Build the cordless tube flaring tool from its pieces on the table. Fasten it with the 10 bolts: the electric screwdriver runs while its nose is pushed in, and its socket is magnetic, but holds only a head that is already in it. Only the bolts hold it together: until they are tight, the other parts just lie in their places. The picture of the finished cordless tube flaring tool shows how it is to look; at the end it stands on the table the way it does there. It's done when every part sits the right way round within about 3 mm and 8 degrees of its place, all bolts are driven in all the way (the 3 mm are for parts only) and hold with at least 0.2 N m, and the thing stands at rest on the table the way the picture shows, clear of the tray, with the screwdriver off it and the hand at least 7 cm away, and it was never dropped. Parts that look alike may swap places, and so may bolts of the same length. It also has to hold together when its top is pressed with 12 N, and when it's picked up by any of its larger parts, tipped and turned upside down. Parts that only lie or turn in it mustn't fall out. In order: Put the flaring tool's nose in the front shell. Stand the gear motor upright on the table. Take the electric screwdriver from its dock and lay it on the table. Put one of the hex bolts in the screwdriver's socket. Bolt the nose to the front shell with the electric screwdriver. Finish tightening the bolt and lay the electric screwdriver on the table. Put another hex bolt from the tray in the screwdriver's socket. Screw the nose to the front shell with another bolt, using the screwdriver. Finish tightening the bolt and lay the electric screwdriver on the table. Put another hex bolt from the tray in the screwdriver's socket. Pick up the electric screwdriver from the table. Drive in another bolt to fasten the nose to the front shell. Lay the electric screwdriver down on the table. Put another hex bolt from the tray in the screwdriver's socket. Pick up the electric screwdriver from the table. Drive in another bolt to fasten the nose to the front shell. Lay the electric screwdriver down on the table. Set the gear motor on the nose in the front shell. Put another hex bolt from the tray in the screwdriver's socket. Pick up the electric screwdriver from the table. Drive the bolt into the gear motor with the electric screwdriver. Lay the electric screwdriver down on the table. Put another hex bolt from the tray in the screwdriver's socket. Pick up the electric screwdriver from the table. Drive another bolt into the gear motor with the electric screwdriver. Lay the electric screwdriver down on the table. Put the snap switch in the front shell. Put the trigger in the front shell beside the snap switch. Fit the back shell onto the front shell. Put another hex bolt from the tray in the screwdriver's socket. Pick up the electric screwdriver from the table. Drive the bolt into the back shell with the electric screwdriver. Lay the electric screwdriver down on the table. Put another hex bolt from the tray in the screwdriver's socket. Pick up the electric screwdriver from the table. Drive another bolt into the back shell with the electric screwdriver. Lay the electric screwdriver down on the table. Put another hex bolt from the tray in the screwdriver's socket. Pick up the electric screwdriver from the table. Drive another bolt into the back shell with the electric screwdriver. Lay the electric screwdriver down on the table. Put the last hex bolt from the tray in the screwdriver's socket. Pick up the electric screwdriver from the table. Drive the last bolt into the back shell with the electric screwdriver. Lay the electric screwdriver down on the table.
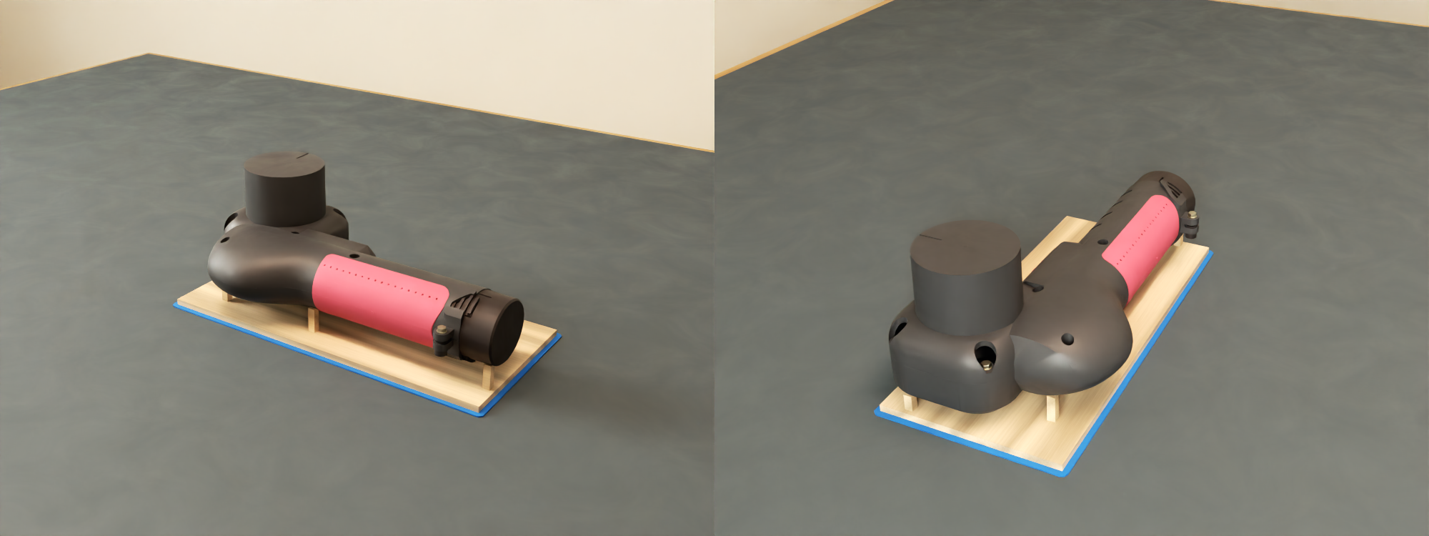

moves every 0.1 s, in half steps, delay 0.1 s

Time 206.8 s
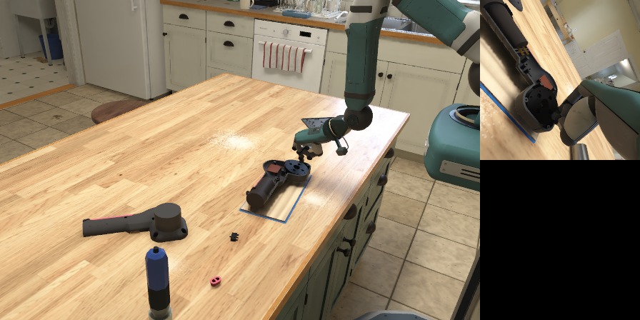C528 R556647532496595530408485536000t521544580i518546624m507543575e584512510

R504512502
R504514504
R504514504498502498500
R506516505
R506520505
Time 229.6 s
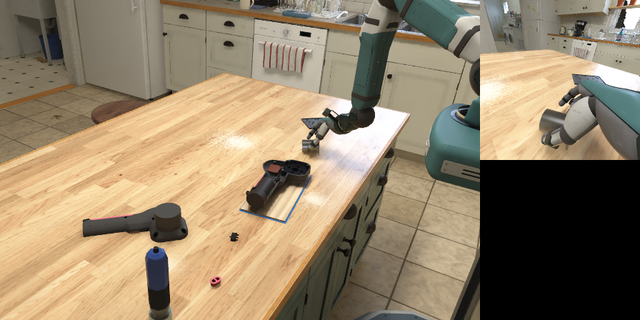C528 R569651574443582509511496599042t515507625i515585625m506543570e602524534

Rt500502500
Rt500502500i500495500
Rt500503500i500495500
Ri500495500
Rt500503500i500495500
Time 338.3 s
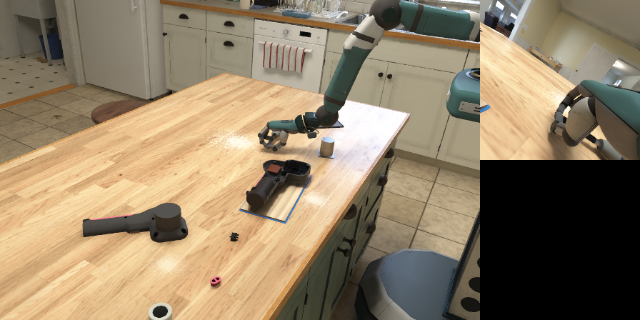C528 R530658572454588494415457530000t518539606i520551607m507545563e610542565

R502502500501500506500
R500502502502500504500
R500502502502500504500
R500500502502500504500
R500498500502500504500
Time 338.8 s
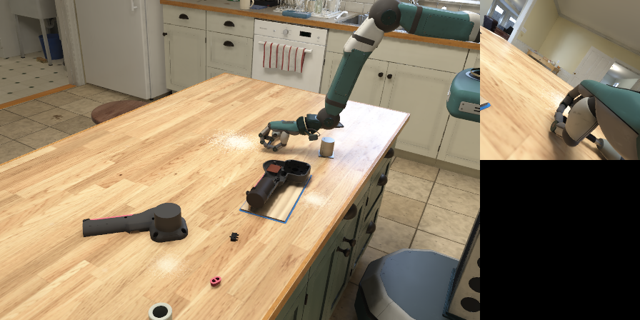C528 R530659572450586495417453529000t518539606i520551608m507545563e609544565

R500498500498500496500
R502500500497500486500
R502500500496502480500
R502502500494502477500
R498500502494502477500
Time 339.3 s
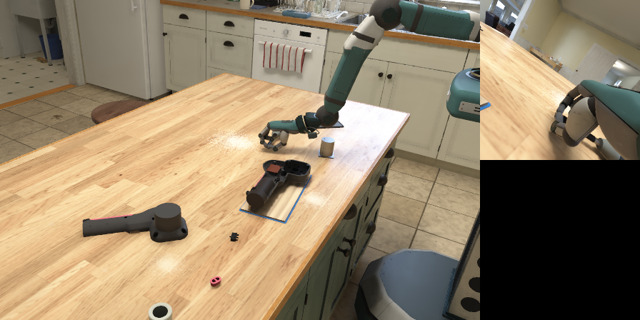C528 R530659572456590494414460530000t518539606i520551608m507545563e610541565

R498500504494502477500
R498498504496502478500
R500500504496502478500
R500500504494502477500
R498498502494504477500
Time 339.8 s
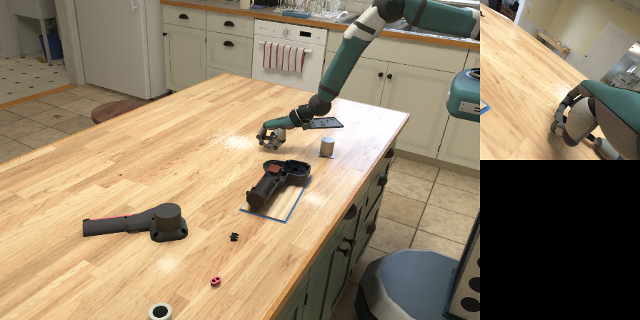C528 R531659572474596490408479533000t518539606i520551607m507545563e611536565

R500498502494504477500
R500500502494502479500
R500500502496502478500
R500502502496500478500
R498502502496500478500
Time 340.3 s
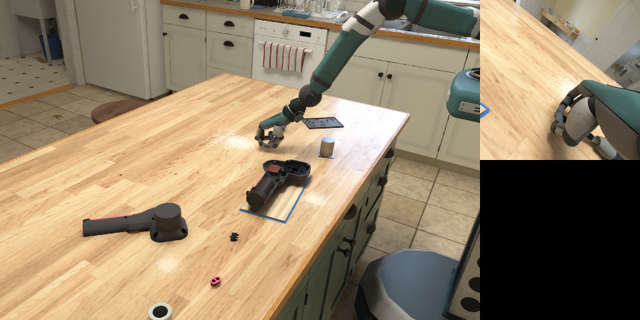C528 R531659572494599485407499536000t518539606i520551608m507545563e611535566

R498500502496502478500
R498500502496502478500
R498500504496502478500
R500500504496504480500
R500500502496504480500
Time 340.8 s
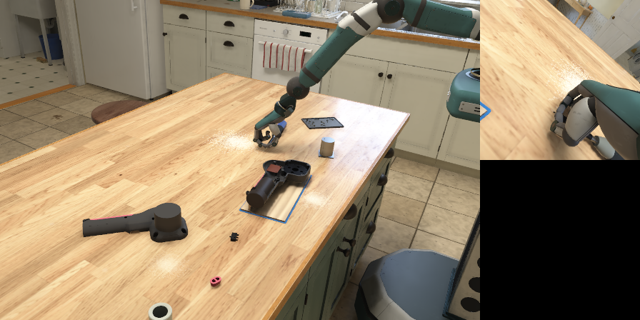C528 R531659573513597481409519537000t519539606i520551608m507545563e611538566

R500500502496502478500
R498500500496500478500
R498502500496500478500
R498502502496500478500
R498500502497500486500
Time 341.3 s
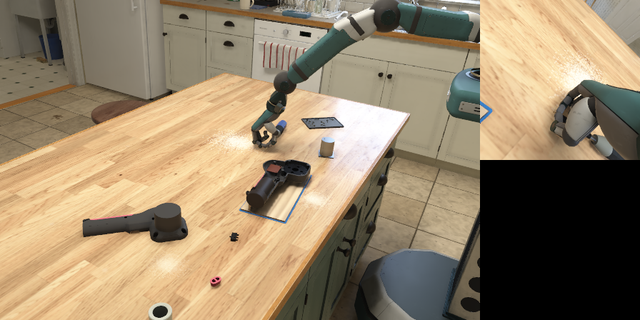C528 R532659573534591477416540537000t519539606i520551608m507545563e609547566

hold
R500500500
R500500500500500500500
hold
hold
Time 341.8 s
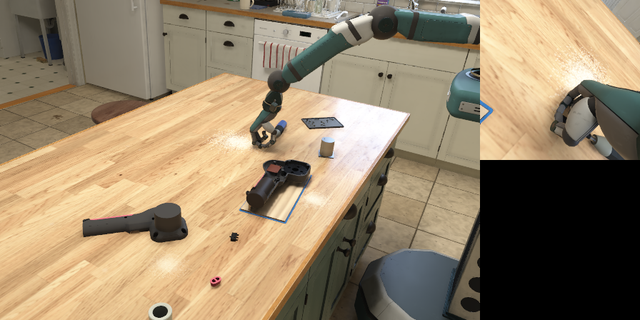C528 R532659573538590476418544537000t519539606i520551608m507545563e609549566

hold
Rt499503499
Ri501496497
R500500498
R497500492500498500500t499502499m500500501
R497498492
hold
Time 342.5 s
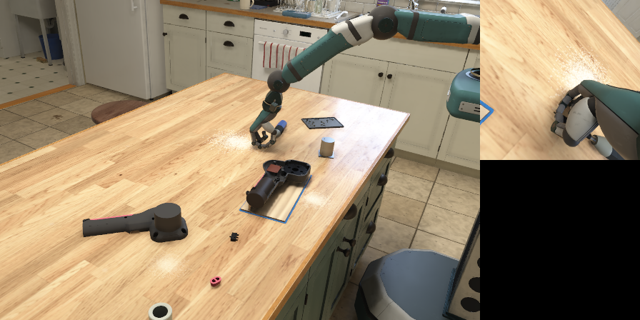C528 R532659572538590477418544536000t517539606i520551608m507545563e609549566

Ri500497497m500500501
R500500498
hold
hold
Rt500501500i500498499
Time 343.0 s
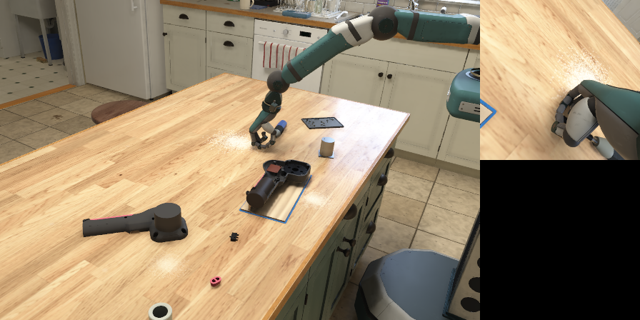C528 R531659571538590477418544536000t517539606i520552607m507545565e609549566

Rt500500501i500499500
Rt500498500i500502500
Rt500495501i500504500
Rt500493501i499509500m500499502
Rt501496500i499507500m500499505
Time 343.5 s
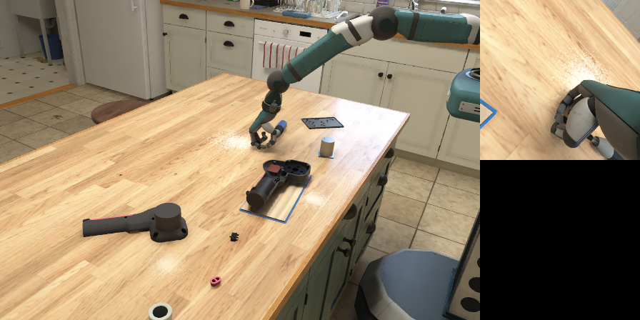C528 R531659571538590477418544536001t517535607i519556608m507545565e609549566

Rm500500506
Rm500500506
Rm500500505
hold
R500496502
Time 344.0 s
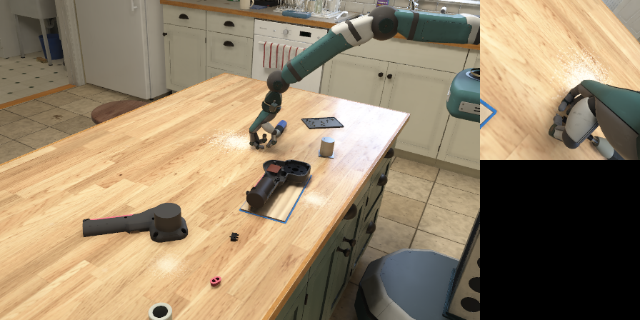C528 R531659571538590477418544536004t518533606i519560608m507544573e609549566

R498488504
R498486504
hold
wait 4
R500498502
R503482508
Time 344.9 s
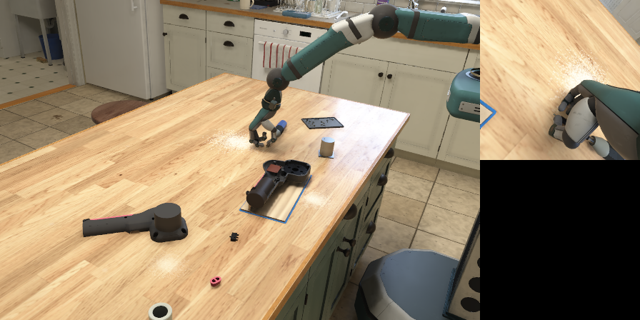C528 R531657572538590477418544536004t518533606i519560608m507544574e609548566

R508464519500502502500
R516450542503502510500
R526448565506500519500
R535458585512498527500
R540470596515496531500
